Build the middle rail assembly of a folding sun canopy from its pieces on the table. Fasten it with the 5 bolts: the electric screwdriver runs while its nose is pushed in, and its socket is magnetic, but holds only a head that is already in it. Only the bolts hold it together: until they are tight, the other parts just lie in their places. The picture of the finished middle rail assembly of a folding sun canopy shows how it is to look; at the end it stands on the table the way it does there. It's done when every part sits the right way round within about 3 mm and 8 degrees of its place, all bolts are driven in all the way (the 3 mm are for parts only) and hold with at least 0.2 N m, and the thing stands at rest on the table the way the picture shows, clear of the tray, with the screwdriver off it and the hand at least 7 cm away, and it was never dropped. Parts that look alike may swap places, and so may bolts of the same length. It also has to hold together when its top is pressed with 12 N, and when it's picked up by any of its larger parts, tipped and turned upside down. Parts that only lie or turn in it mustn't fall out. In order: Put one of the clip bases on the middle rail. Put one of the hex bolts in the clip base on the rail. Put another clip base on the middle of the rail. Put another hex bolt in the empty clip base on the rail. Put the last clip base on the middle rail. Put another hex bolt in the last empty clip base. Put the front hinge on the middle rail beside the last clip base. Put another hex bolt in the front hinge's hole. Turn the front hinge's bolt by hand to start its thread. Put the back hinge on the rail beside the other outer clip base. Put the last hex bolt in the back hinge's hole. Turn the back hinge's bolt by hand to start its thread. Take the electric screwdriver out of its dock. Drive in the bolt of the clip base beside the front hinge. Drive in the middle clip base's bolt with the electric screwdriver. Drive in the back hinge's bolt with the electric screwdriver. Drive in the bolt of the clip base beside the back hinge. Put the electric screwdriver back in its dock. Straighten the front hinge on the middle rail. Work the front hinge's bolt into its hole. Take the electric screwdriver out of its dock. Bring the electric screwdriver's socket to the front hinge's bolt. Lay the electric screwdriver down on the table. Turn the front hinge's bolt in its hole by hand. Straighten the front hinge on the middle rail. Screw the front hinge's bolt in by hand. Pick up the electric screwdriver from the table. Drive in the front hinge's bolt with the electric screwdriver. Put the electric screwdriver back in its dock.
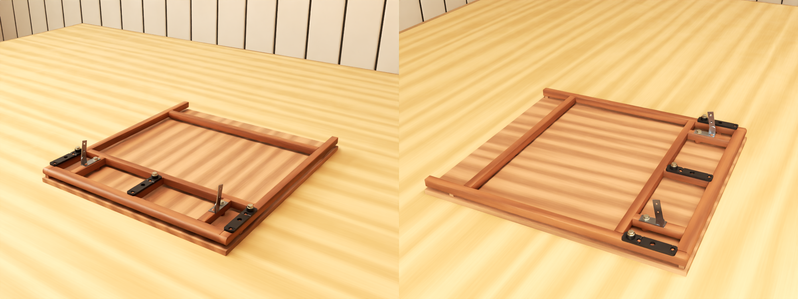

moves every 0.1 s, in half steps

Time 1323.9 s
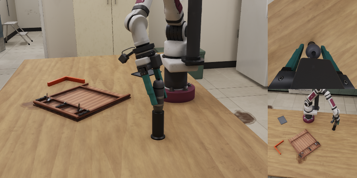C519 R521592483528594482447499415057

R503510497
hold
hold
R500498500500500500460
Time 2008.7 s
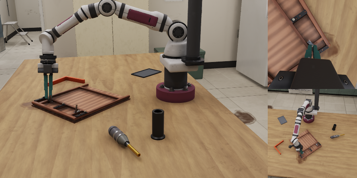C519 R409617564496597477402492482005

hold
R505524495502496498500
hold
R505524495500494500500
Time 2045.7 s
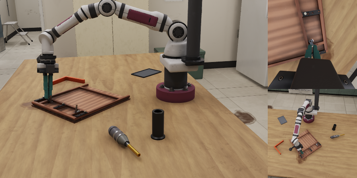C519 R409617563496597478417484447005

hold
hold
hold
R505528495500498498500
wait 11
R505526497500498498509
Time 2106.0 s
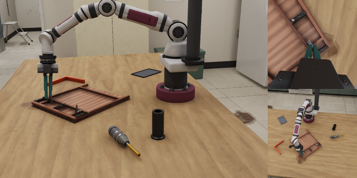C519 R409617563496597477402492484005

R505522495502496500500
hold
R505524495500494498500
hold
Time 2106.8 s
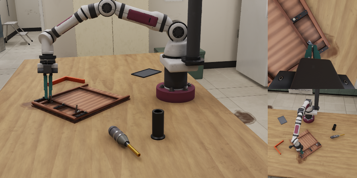C519 R409617563496597478403491479005

hold
R503524495500498500500
R503524495500496500500
hold
R503524495500496498500
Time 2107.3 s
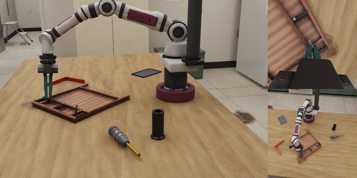C519 R409617563496597477403491478005

hold
R505524495502496500500
R505524495502494500500
hold
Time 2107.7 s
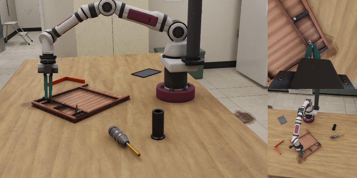C519 R409617563496597478403490476005

R505522497500496498500
hold
R505522495500496498500
R503522495
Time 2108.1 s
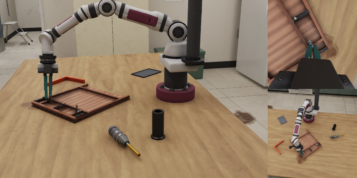C519 R409617563496597477404490475005

R503522495500494500500
hold
R505522495502496500500
hold
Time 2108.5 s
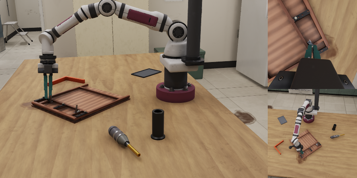C519 R409617563496597477404490473005

R505522497500496498500
R505522495500494498500
hold
hold
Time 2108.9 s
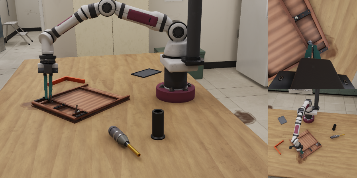C519 R409617563496597478405490472005

R505522495500496500500
R503522497500494500500
hold
hold
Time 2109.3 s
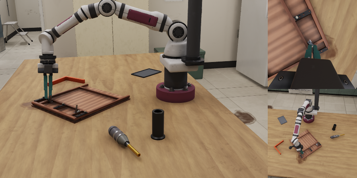C519 R409617563496597477405489470005

R503522495502496500500
hold
R503522497502494500500
hold
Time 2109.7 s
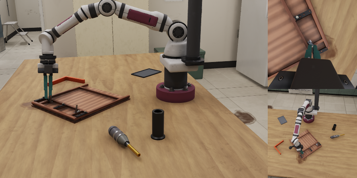C519 R409617563496597478406489468005

hold
R503524497500496500500
hold
R503524497502496500500
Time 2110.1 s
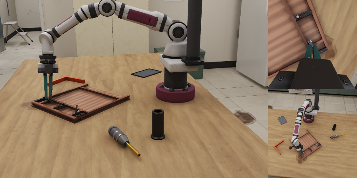C519 R409617563496597477406488467005

R503524497502496498500
R505524497502496498500
R505524497502496500500
R505524497502494500500
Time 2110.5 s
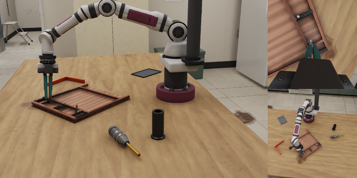C519 R409617563496597477407488466005

hold
hold
hold
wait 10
R505524497500498498509
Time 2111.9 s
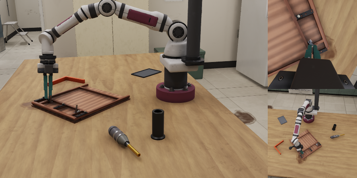C519 R409617563496597477407488464005

R504520499
R504512501
R504510501501514496500
R504510501500536490500
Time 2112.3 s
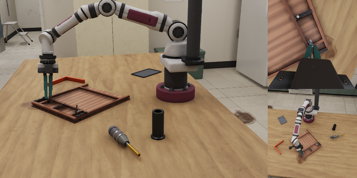C519 R409617563496597477405489470006

R504510501500538490500
R504510501501520494500
R504510501501506496500
hold
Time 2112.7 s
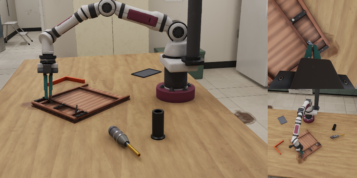C519 R409617563496597477402492484005

hold
hold
R504510499502500498490
hold
hold
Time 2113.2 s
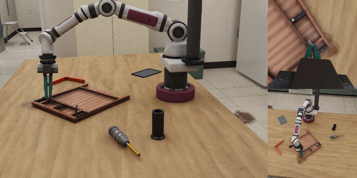C519 R409617563496597478402492484005

hold
hold
R504512499
R504514499
R504516499
R503518497
R503520497
R503522497
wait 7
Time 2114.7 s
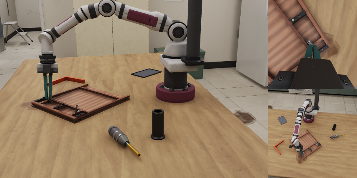C519 R409617563497597478402493484005

R503522497500498500500
hold
hold
R503522495502496500500
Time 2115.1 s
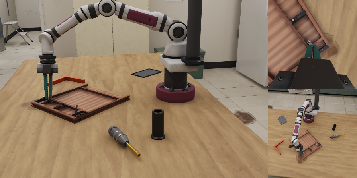C519 R409617563496597477402492484005

hold
R503522495500496500500
R503522495500496500500
hold
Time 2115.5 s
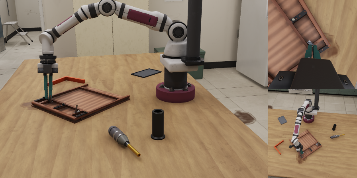C519 R409617563496597477402491482005

R503522495500496498500
R503522497500494498500
hold
R503522497502496500500
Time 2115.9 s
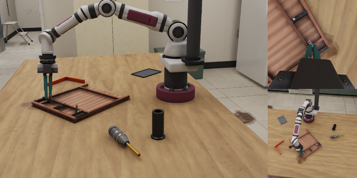C519 R409617563497597477402492480005

R503522497502496500500
hold
R503522497500496500500
hold
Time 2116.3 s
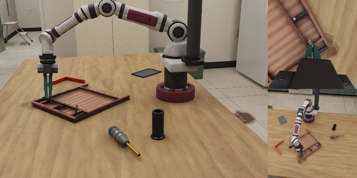C519 R409617563496597477403491479005

R503522495502496500500
R503522495502496500500
hold
R503524495500494500500
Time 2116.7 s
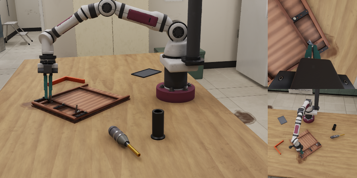C519 R409617563496597477403491477005

hold
hold
R503524495500496500500
hold
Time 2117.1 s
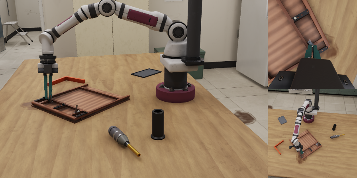C519 R409617563496597477404490475005

R503524495502496500500
hold
R503524495500494498500
hold
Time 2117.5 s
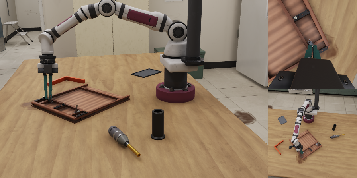C519 R409617563497597477404490473005

R503522495502496500500
R503522495502496500500
R503522497500496500500
R503522497500496500500
